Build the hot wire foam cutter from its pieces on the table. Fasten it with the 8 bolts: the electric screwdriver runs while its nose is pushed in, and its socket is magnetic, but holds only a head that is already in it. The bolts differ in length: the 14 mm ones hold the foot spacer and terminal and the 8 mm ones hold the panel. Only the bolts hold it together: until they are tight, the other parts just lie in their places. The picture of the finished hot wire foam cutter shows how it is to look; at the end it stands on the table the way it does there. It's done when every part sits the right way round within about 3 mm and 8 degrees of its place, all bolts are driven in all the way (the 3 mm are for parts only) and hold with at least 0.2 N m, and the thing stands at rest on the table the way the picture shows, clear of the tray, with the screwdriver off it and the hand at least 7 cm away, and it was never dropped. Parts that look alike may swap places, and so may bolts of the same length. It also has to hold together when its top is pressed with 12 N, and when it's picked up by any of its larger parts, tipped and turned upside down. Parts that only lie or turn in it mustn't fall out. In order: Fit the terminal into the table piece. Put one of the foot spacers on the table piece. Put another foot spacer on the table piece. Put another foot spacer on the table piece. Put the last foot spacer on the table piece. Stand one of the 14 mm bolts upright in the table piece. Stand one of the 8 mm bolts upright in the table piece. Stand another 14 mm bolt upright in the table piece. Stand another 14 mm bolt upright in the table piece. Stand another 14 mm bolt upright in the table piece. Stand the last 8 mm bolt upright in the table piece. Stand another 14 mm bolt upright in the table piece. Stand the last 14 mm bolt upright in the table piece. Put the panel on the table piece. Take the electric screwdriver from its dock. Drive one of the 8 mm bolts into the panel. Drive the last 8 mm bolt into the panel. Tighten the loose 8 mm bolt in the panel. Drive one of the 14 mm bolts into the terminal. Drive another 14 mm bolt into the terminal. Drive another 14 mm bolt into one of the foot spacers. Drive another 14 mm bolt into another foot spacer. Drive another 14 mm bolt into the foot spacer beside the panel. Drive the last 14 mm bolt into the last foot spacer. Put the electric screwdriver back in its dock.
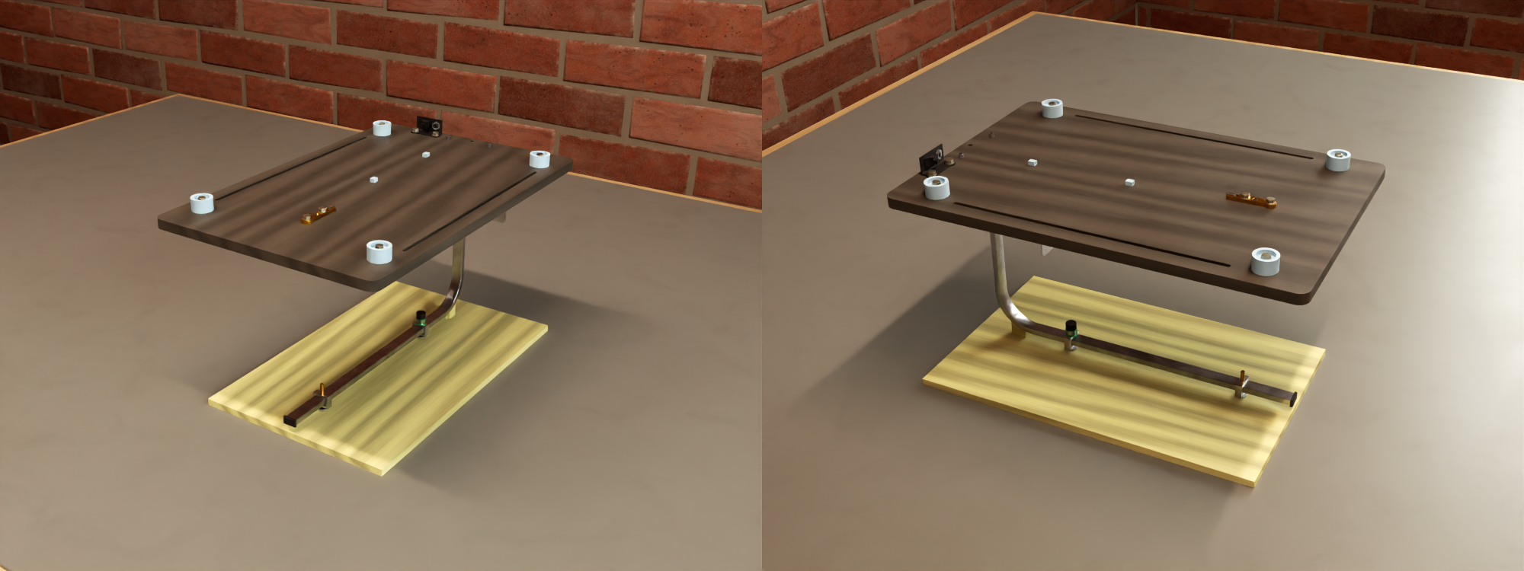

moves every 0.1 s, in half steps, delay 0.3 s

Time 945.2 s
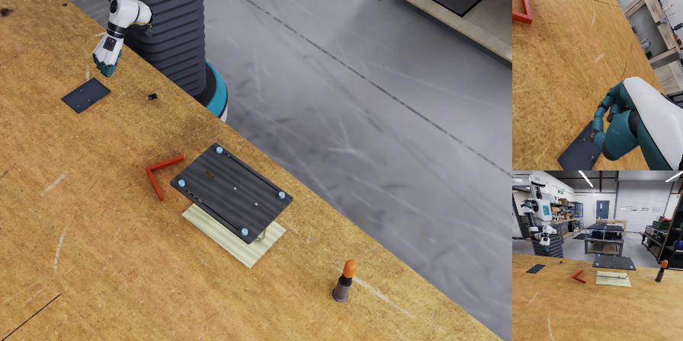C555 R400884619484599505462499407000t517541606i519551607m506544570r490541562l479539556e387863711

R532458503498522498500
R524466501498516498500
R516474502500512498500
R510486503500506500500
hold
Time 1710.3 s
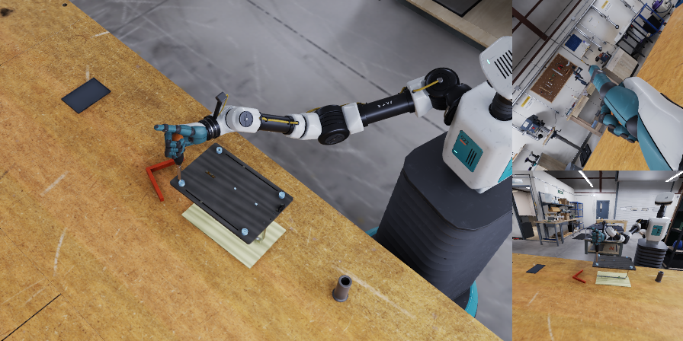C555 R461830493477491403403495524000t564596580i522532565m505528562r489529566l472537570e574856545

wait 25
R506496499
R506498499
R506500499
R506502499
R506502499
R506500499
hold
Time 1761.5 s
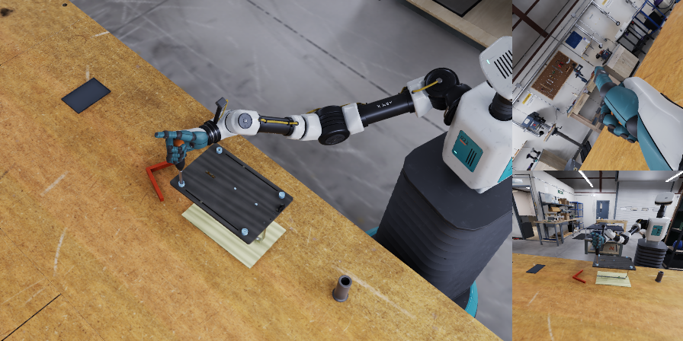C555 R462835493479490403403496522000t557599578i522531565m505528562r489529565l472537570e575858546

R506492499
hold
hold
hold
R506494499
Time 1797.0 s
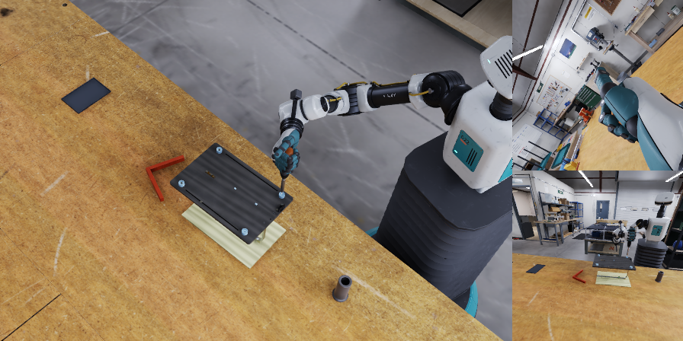C555 R546831487551491415414495449000t554600578i522532565m505528562r489529565l472537570e595876588

hold
R504498500
R504498498
R504498498
R504498498
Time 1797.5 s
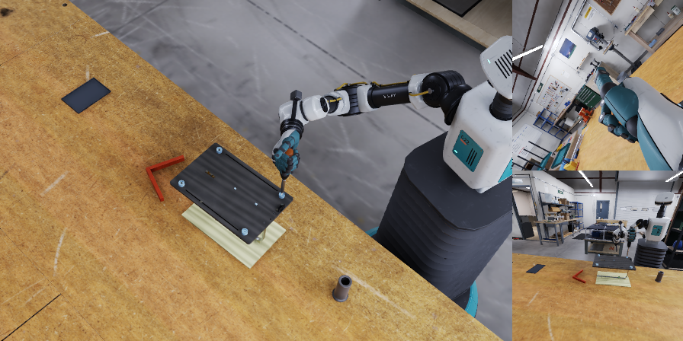C555 R546832487551491415414495449000t554600578i522532565m505528562r489529565l472537570e596877588

R504496498
hold
hold
hold
hold
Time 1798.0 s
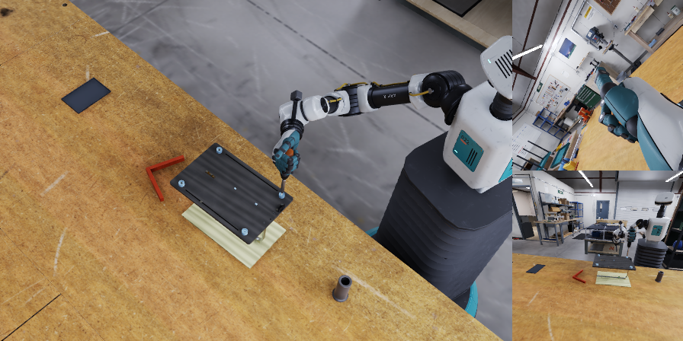C555 R547832487551492415414495449000t554600578i522532565m505528562r489529565l472537570e596877588

hold
hold
hold
hold
hold
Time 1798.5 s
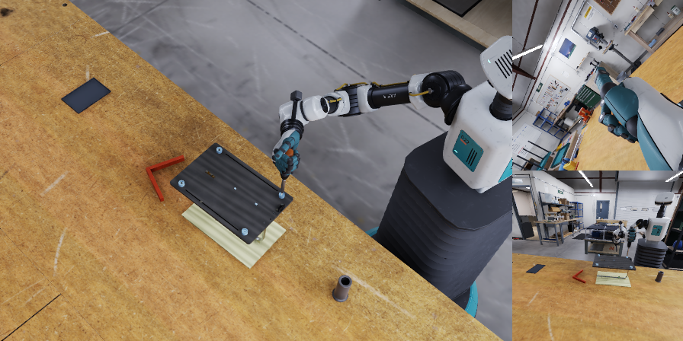C555 R547832487551492415414495449000t554600578i522532565m505528562r489529565l472537570e596877588

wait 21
R504494500
R504492500
R504490500
hold
hold
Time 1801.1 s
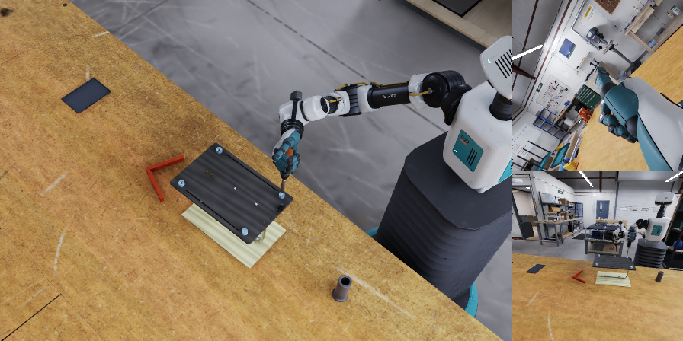C555 R547832487551491415414495449000t554600578i522532565m505528562r489529565l472537570e596877588

hold
hold
hold
hold
hold
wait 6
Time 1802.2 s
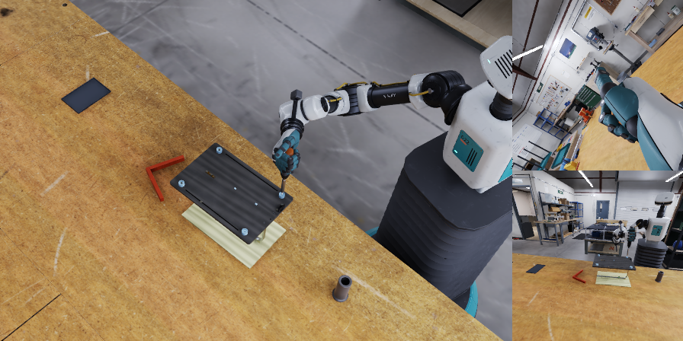C555 R547831487551491415414495449000t554600578i522532565m505528562r489529565l472537570e596876588

hold
hold
hold
hold
hold
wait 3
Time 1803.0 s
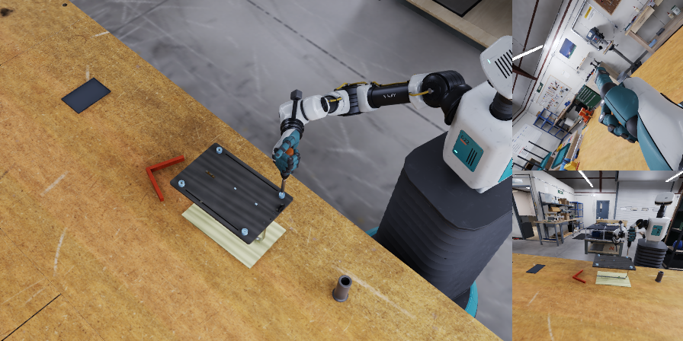C555 R547831487551491415414495449000t554600578i522532565m505528562r489529565l472537570e596876588

hold
hold
hold
hold
hold
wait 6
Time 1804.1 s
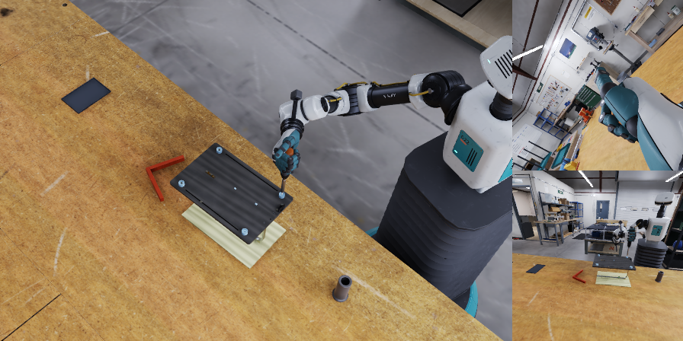C555 R547831487551491415414495449000t554600578i522532565m505528562r489529565l472537570e596876588

hold
hold
hold
hold
hold
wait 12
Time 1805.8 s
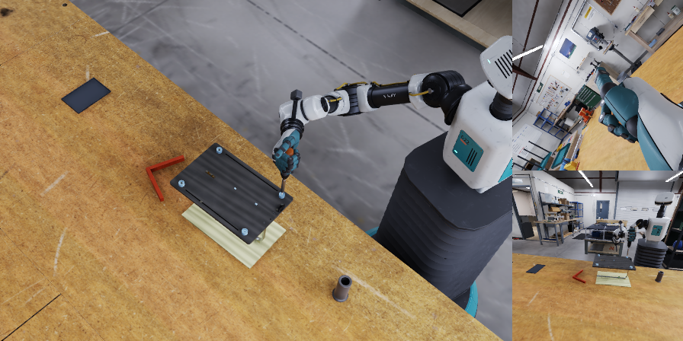C555 R547831487551491415414495449000t554600578i522532565m505528562r489529565l472537570e596876588

hold
R504498498
hold
R504498500
R504498500
R504498500
R504498500
R502498500
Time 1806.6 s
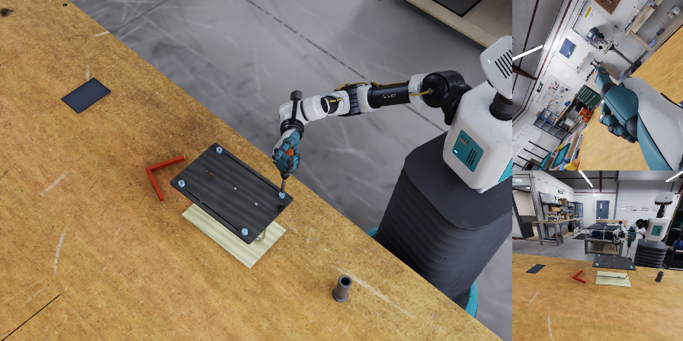C555 R547832487551491415414495449000t554600578i522532565m505528562r489529565l472537570e596877588

R504496498
hold
hold
R502496500
hold
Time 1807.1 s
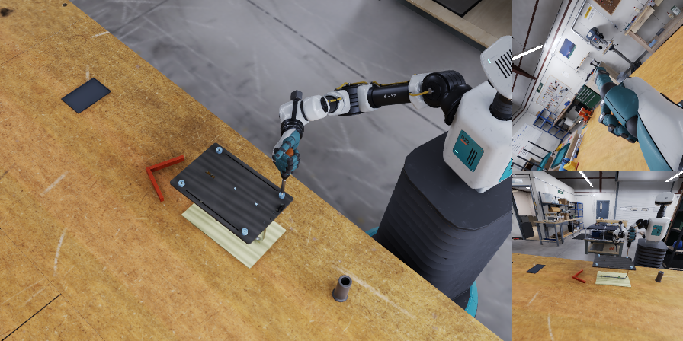C555 R547832487551491415414495449000t554600578i522532565m505528562r489529565l472537570e596877589

hold
hold
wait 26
R504494500
R504490500
hold
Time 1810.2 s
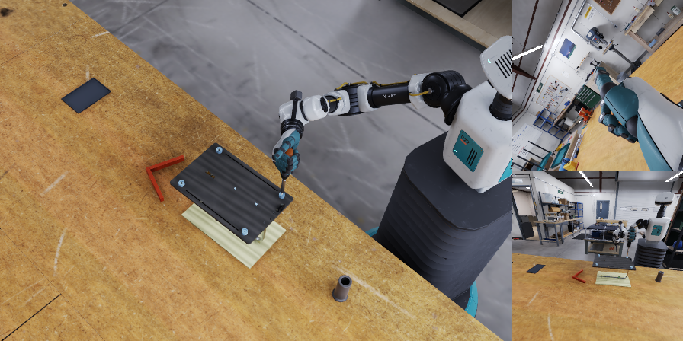C555 R547832487551491415414495449000t554600578i522532565m505528562r489529565l472537570e596876589

R504490498
hold
hold
hold
hold
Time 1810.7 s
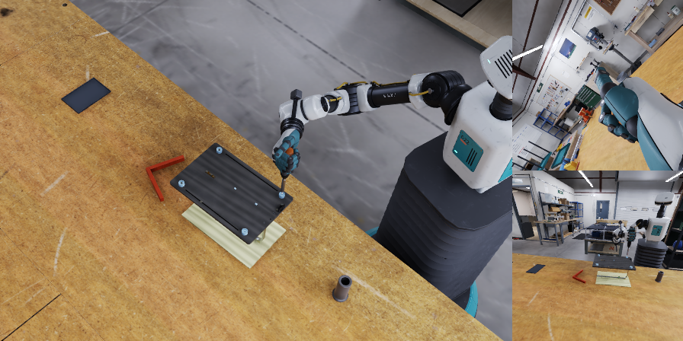C555 R547831487551491415414495449000t554600578i522532565m505528562r489529565l472537570e596876589

hold
hold
hold
hold
hold
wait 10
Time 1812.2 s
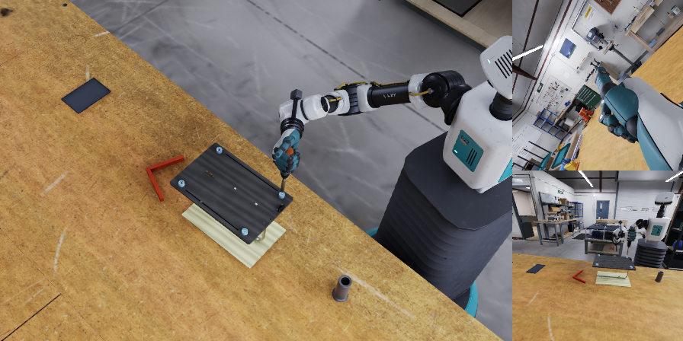C555 R547831487551491415414495449000t554600578i522532565m505528562r489529565l472537570e596876589

hold
hold
hold
hold
hold
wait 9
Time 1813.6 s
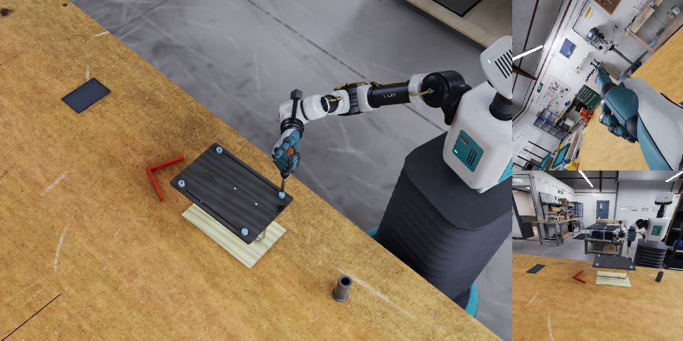C555 R547831487551491415414495449000t554600578i522532565m505528562r489529565l472537570e596876589

hold
hold
hold
hold
hold
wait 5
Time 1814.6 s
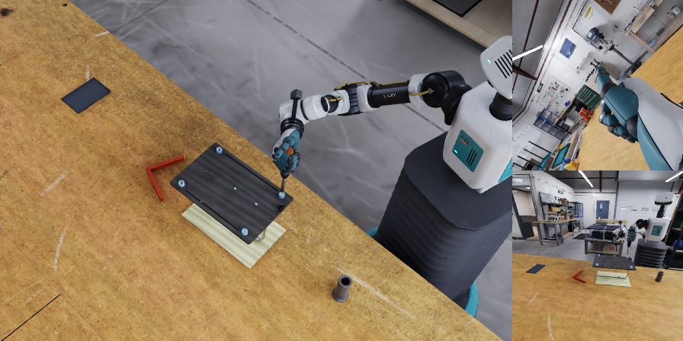C555 R547831487551491415414495449000t554600578i522532565m505528562r489529565l472537570e596876589

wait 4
R504496498
hold
R504498496
R504498498
R504498498
R504498500
hold
R504498500
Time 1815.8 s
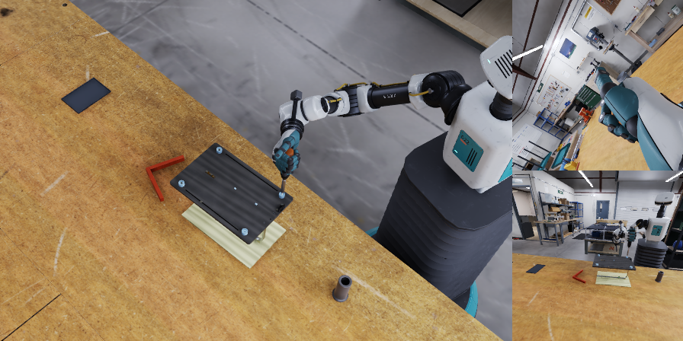C555 R547831487552491415414495449000t554600578i522532565m505528562r489529565l472537570e596877588

hold
R502498498
R502498498
hold
R504498500
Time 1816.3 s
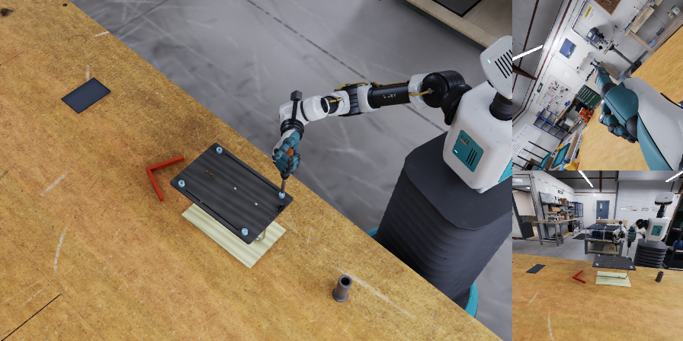C555 R547832487551491415414495449000t554600578i522532565m505528562r489529565l472537570e596877588

hold
R504500500
hold
hold
R502498498
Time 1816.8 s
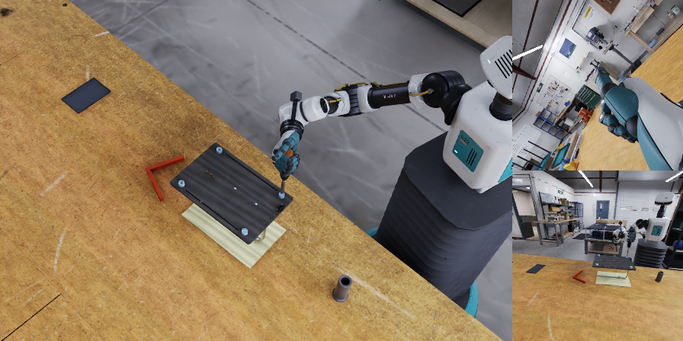C555 R546832487551491415414495449000t554600578i522532565m505528562r489529565l472537570e596877588

hold
R502498500
R504498500
hold
hold
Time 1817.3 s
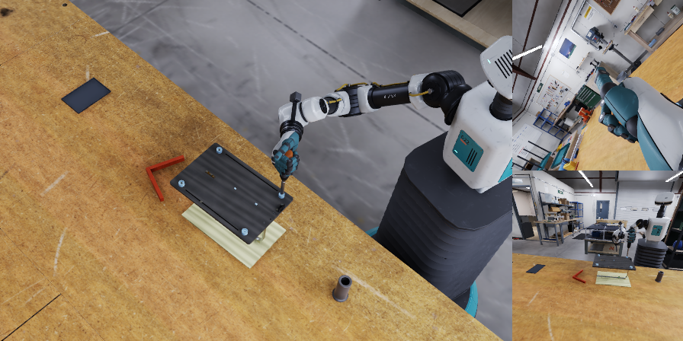C555 R546833487551491415414495449000t554600578i522532565m505528562r489529565l472537570e596877588

R504498498
hold
R504500498
R504496498
hold
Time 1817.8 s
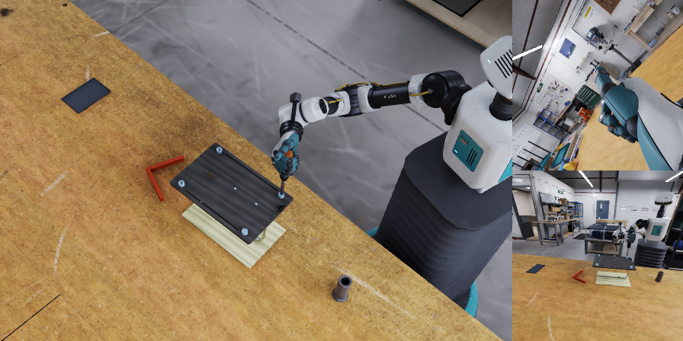C555 R546834487551491415414495449000t554600578i522532565m505528562r489529565l472537570e597877588

hold
hold
hold
hold
hold
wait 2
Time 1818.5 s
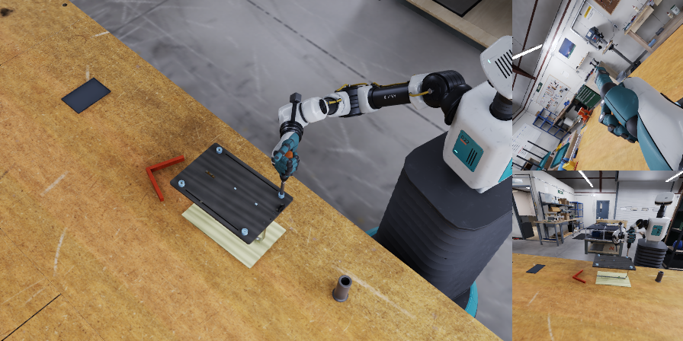C555 R546834487551491415414495449000t554600578i522532565m505528562r489529565l472537570e597877588

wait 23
R504498498
R506502497
R506504497
hold
R502502496
R502502496
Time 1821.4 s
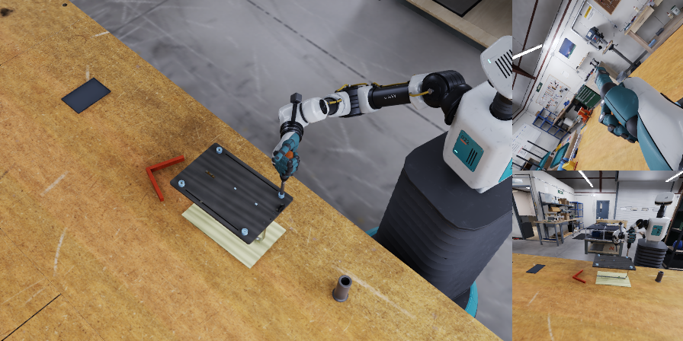C555 R547834486551492415414495449000t554600578i522532565m505528562r489529565l472537570e597878588

hold
R504502498
hold
R502504498
hold
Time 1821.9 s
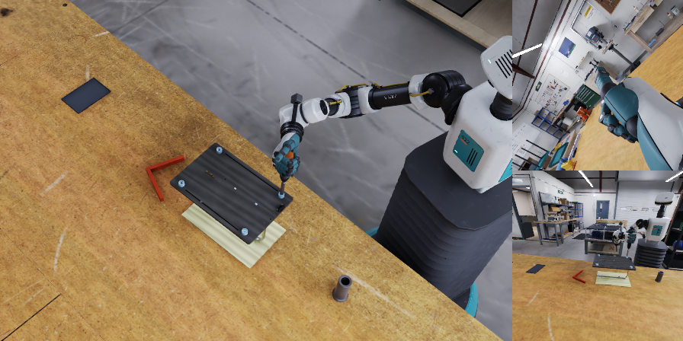C555 R547835486552493415414495449000t554600578i522532565m505528562r489529565l472537570e597878588

hold
hold
hold
hold
R502504498
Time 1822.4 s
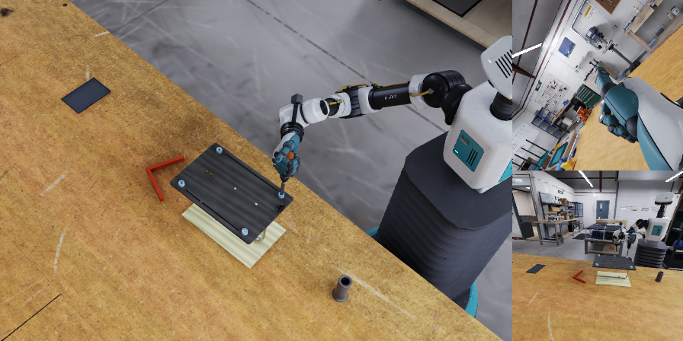C555 R547835486552493415414495449000t554600578i522532565m505528562r489529565l472537570e597878588

hold
hold
hold
hold
hold
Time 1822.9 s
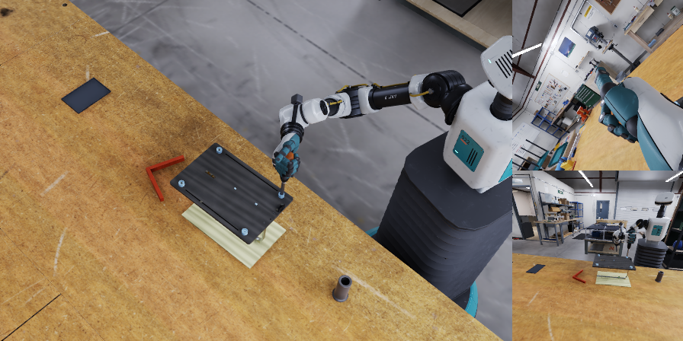C555 R547835486552493415414495449000t554600578i522532565m505528562r489529565l472537570e597878588

hold
hold
hold
hold
hold
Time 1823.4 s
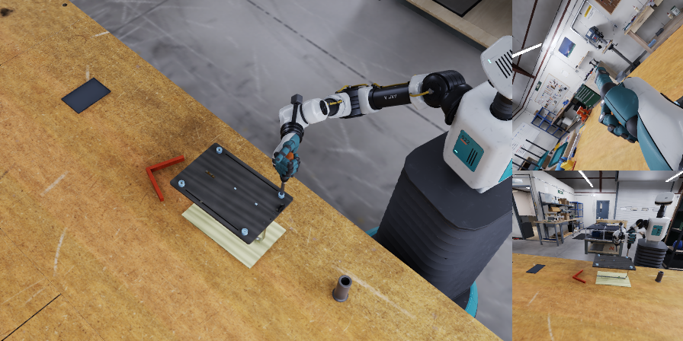C555 R547835486552493415414495449000t554600578i522532565m505528562r489529565l472537570e597878588

R502502498
hold
R502504498
hold
hold
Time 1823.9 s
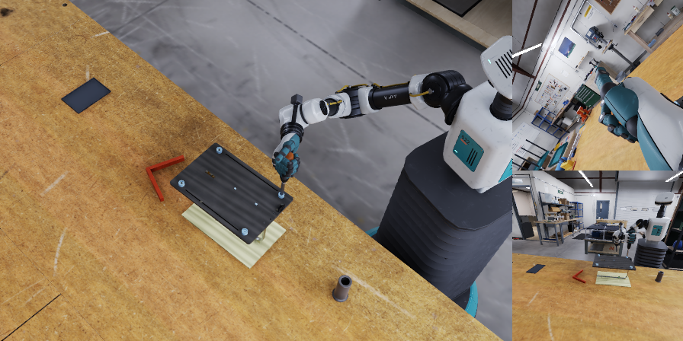C555 R547835486552493415414495449000t554600578i522532565m505528562r489529565l472537570e597878588

hold
hold
hold
R502504498
hold
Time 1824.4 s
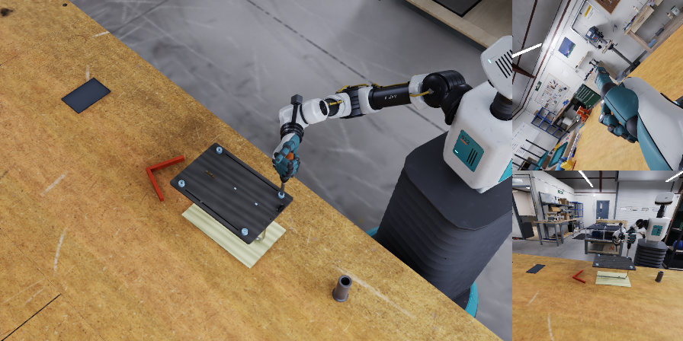C555 R547836486552493415414495449000t554600578i522532565m505528562r489529565l472537570e597878588

hold
hold
hold
R502504498
hold
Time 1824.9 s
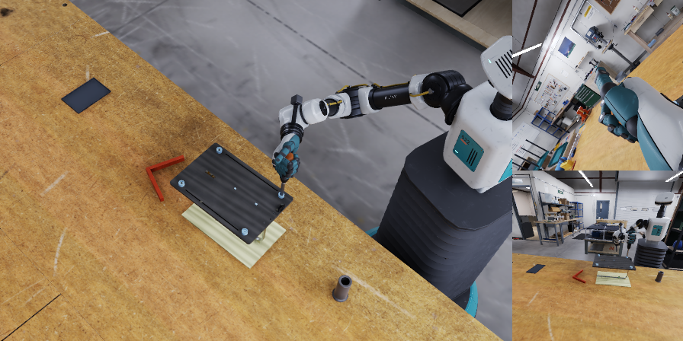C555 R547836486552493415414495449000t554600578i522532565m505528562r489529565l472537570e597878588

hold
hold
hold
hold
R502504498
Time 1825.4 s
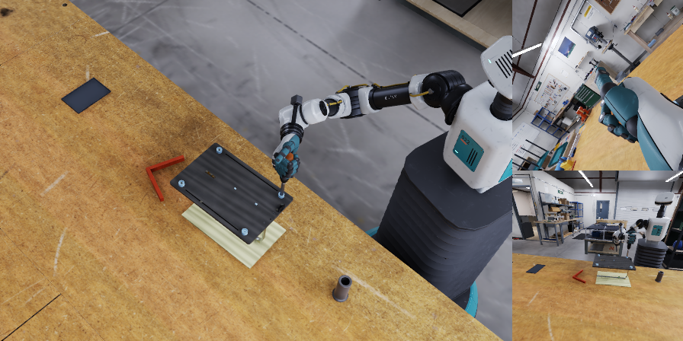C555 R547836486552493415414495449000t554600578i522532565m505528562r489529565l472537570e597878588

hold
hold
hold
R502504498
Rr500502495
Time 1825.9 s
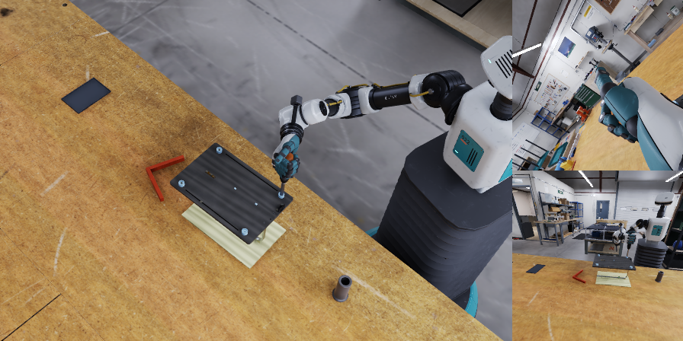C555 R547836486552493415414495449000t554600578i522532565m505528562r489529565l472537570e597879588

hold
hold
hold
hold
hold
